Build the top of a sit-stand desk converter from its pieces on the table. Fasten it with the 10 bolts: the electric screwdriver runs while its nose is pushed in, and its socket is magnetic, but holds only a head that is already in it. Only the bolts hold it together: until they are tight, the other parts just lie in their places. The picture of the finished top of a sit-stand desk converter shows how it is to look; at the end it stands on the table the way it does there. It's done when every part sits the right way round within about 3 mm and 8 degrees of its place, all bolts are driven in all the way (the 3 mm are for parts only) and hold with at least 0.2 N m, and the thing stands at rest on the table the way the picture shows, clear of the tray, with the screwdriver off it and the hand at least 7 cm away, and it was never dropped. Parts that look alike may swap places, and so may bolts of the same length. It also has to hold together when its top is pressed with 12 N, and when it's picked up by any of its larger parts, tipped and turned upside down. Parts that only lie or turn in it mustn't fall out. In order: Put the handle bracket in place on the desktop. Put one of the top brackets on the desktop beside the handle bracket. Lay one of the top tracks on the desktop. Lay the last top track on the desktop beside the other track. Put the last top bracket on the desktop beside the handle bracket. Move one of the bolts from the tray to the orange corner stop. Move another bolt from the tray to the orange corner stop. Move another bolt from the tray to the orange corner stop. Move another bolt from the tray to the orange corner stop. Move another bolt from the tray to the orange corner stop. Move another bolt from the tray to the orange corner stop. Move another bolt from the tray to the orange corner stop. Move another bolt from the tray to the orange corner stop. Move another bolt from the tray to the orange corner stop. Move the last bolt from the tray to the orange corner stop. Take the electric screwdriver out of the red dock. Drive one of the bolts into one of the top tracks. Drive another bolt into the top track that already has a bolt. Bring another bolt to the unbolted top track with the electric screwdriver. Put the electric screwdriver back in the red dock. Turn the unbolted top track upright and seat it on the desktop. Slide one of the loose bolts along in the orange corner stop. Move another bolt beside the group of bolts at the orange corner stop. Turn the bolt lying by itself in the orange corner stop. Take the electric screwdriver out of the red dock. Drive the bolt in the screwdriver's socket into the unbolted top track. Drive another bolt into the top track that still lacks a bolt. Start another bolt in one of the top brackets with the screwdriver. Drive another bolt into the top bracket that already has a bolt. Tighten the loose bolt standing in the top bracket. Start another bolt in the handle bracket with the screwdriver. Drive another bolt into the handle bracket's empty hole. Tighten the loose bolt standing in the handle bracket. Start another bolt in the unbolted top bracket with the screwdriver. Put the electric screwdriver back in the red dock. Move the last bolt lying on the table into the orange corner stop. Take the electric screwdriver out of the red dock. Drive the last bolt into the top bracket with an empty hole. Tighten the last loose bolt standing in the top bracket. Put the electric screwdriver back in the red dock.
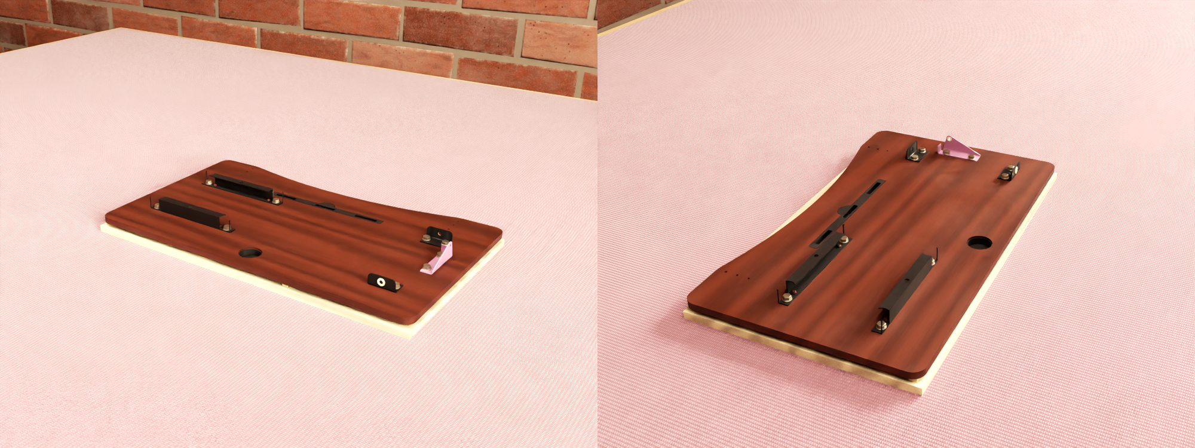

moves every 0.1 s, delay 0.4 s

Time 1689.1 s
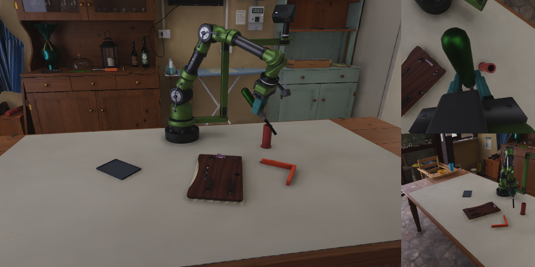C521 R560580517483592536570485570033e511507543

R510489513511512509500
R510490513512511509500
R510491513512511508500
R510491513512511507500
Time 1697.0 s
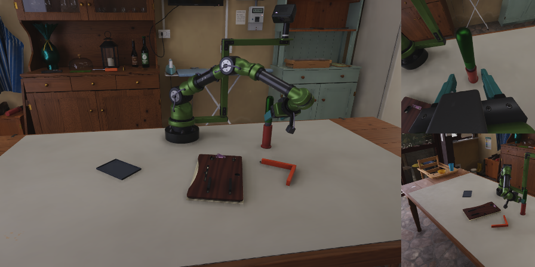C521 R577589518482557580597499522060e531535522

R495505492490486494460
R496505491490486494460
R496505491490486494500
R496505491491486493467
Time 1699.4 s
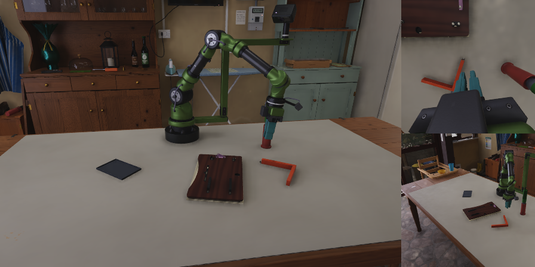C521 R566603496489599499493500600011e516512538

R495507493501483498500
R495507493501483498500
R495507492501482498500
R496507492501482499500
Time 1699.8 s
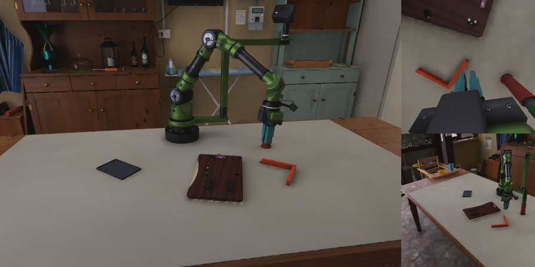C521 R565606493495600498466500594011e513511535

R496507492501482499500
R496507493500482499500
R496508493500482499500
R496509493500482500500
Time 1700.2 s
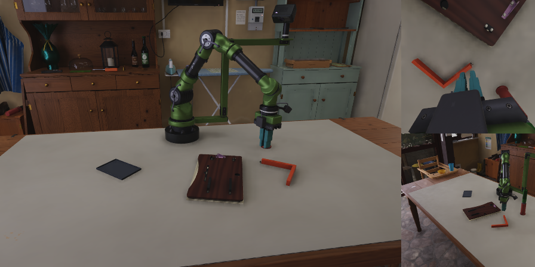C521 R563610490498600499442500581011e511512532

R495509492500482500500
R496509492501482500500
R496509493501483500500
R496509493500484500500
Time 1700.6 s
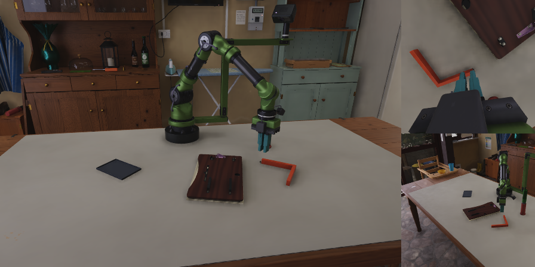C521 R561613487500600499422501562011e510513528

R496509494500486500500
R498508496500489500500
R499508497500492500500
R499507498500495500500
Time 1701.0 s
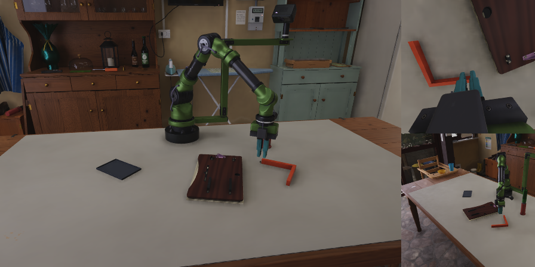C521 R559617483500600500408500539011e509515524

hold
hold
hold
hold
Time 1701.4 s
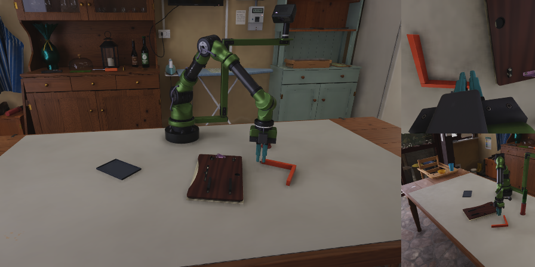C521 R558621481500600500402500522011e509517521

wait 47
R500499501500498500500
R501498501500495500500
R502498502500492500500
R502498503500490500506
R501498504500487500500
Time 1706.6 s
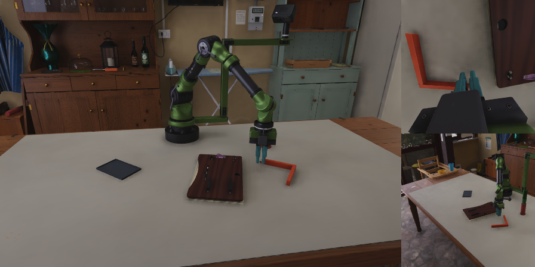C521 R558622481500600500402500520011e509518520

R502499505500485500500
R502499505500483500500
R502499505500483500500
R502499505500483500500
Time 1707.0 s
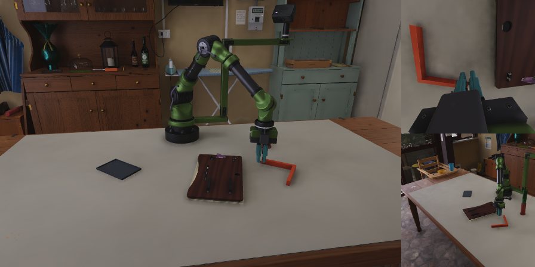C521 R558621482500600500400500509011e509517521

R502499505500483500500
R503499505500483500500
R503500505500483500500
R502500505500482500500
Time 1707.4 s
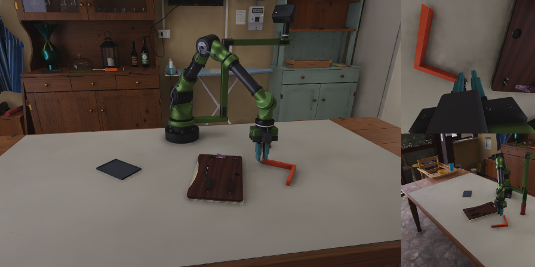C521 R559620484500600500401500484017e508517521

R502500506500482500500
R502500505500483500500
R502500505500483500500
R502500505500483500500
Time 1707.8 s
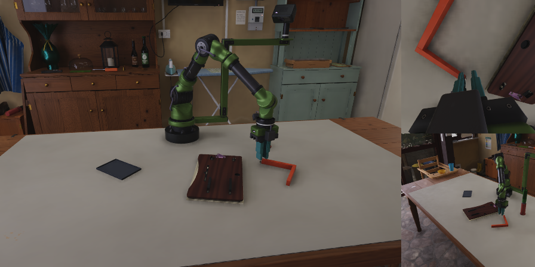C521 R560620486500600499409500459017e507517520

R502499505500483500500
R501499505500484500500e496501496
R501500505501484500500
R501500504500486500500
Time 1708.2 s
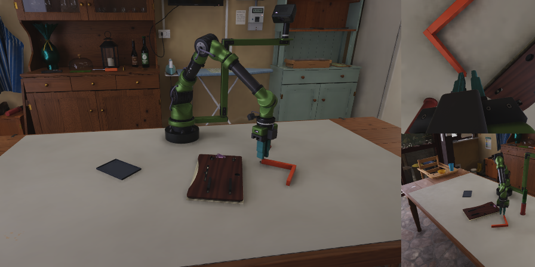C521 R561620489500600499423500436017e506517520

R502500503500489500500
R502500502500492500500
R501500501500495500500
hold
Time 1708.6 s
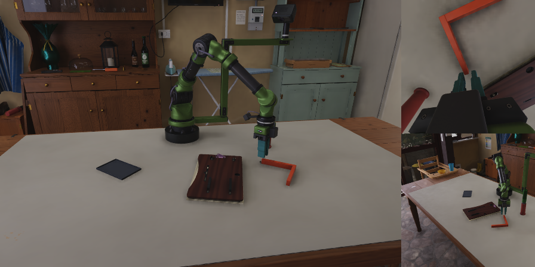C521 R562620491500600500442500419017e505517519

hold
hold
hold
hold
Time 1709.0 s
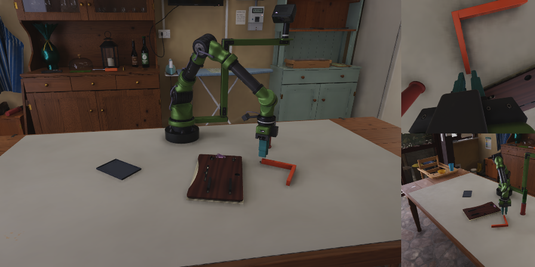C521 R563620492500600499453500412017e505517519

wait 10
R498501501
R494501503
R490502504
R489504505
R492507504
R496510502
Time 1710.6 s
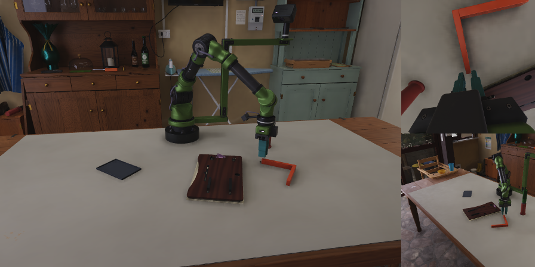C521 R562620492500600499453500412017e505517519

R499512500
R500512500
R500511500
R500508500
